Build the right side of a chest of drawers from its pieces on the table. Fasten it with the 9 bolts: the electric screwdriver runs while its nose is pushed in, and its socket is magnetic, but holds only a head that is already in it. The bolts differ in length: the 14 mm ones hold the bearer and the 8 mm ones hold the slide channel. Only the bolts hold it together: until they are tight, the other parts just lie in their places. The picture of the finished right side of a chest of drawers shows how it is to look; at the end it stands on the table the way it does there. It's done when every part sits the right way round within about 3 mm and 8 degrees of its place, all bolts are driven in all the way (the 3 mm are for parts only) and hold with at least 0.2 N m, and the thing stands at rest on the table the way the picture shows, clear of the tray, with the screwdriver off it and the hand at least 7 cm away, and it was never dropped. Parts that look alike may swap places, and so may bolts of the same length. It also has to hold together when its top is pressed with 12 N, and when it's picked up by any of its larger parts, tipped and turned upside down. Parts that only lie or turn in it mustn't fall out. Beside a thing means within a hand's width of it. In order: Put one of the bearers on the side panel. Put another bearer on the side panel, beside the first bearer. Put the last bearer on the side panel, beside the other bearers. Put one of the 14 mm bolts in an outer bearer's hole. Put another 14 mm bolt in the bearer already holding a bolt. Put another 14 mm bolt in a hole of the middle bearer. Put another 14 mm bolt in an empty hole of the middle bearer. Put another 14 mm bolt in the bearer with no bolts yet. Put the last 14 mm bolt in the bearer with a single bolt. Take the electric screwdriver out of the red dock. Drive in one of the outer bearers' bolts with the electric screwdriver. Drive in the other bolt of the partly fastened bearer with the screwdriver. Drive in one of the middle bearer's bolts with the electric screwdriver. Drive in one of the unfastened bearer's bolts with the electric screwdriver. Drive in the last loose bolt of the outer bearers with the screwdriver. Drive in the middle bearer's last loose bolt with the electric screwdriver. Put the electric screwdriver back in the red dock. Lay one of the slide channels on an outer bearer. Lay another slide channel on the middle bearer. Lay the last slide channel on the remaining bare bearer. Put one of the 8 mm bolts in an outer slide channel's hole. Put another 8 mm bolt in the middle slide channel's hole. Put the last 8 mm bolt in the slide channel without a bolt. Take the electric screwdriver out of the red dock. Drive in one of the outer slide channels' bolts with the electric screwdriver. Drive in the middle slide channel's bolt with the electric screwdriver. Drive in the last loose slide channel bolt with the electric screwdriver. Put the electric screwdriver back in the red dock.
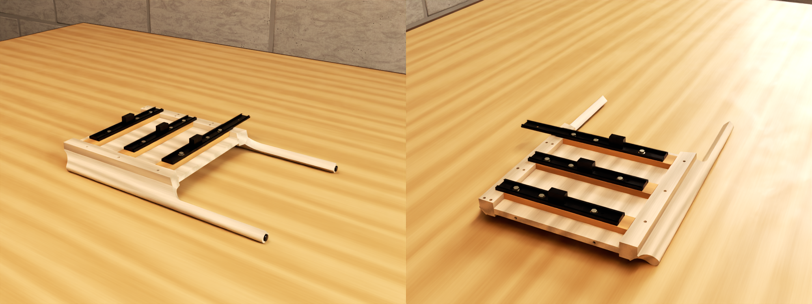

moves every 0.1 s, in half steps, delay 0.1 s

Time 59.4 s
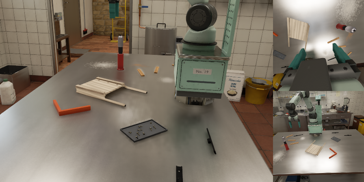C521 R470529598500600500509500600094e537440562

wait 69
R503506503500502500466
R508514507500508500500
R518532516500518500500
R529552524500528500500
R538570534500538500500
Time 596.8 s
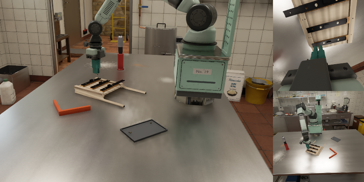C521 R449599568500600498447498415005e501478577

hold
R500500500
hold
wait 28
R500502500
R501506498
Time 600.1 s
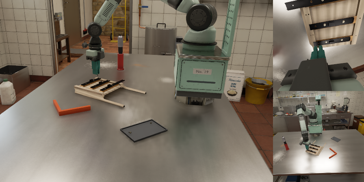C521 R448600570501600500451500413005e501480577

R499510497
R499510497
R500510500
R500512500
R500512500
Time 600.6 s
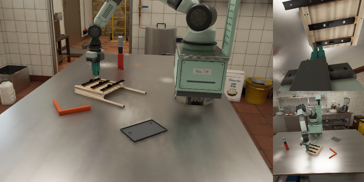C521 R448603570501600500451500413005e500481577

R500512500
R500510500
R500506500
R500504500
R500504500
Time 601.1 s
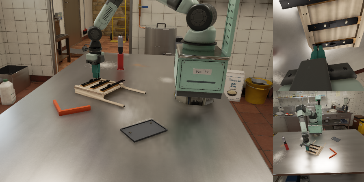C521 R448605570501600500451500413005e499483577

R500506500
R500500500
hold
hold
hold
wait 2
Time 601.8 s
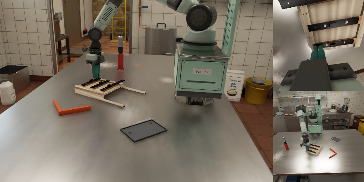C521 R448606570501600500451500413005e499483577

hold
hold
hold
R499502502
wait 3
R498500499
R498502499
R500504500
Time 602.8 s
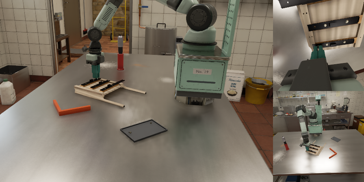C521 R448606570500600500451500413005e498484577

hold
R500504500
R500504500
R500504500
R500506500
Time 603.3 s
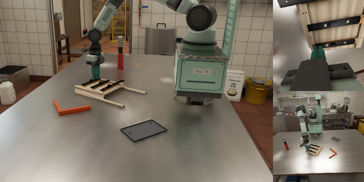C521 R448607570500600500451500413005e498484577

R500508500
R500500500
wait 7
R502502501
R502504501
R503504499
hold
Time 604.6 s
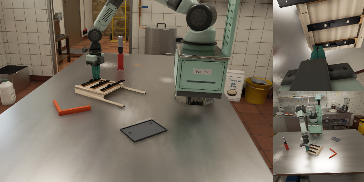C521 R448607570500600500451500413005e498484577

hold
hold
hold
R502504501
hold
hold
R501504498
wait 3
R501506498
hold
R501506498500492500500
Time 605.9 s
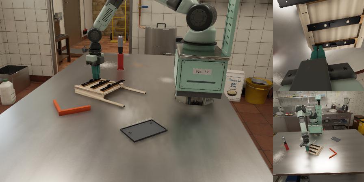C521 R448607570501600500451500413005e498484577

R501506498500480500500
R501506498500472500500
R501506498500472500500
R501506498500492500500
R502504501500518500500
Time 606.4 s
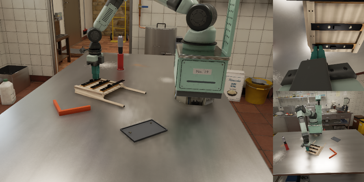C521 R448607570501600500468500405005e498485578

R502504501500534500500
R504504501500540500500
R504504501500542500500
R504506501500542500500
R504506501500542500500
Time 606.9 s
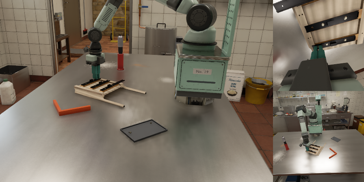C521 R448607570500600500439500420005e498484576

R504506501500540500500
R504506501500540500500
R504506501501542498500
R504506500501542498500
R506506500500542500500
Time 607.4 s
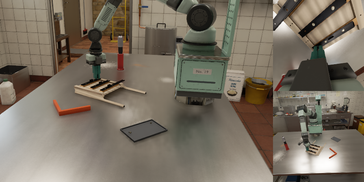C521 R449607571501600500415501448005e497483573

R506506500500542500500
R506506500500540500500
R504506500500528500500
R504506500499514497500
hold
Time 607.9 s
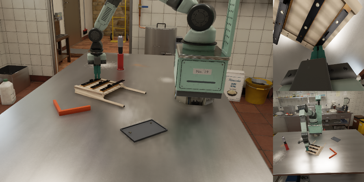C521 R449607571500600500403500476005e497482570

hold
R503506499500500500500
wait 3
R504506500500504500500
R504506500500518500500
R506506500501532498500
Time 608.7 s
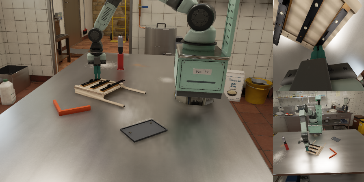C521 R449607571500600500403500478005e497482570

R506506500501540498500
R507506498501542498500
R507506498500542500500
R507506498500542500500
R507506498499542497500
